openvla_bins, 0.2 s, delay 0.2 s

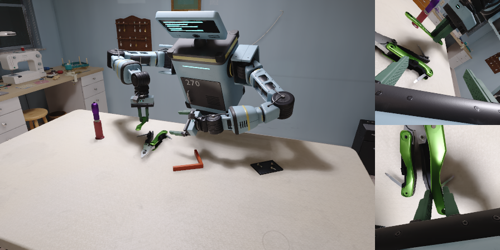R -224 -30 1265, 1 92 40, -100 3 -5, 22. L -53 -13 1200, -84 -5 54, 34 -82 46, 109. Base. Camera 601, 0 -91 -40

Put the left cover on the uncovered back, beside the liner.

127 134 131 128 128 128 0 128 128 128 128 128 128 252 128 128 128
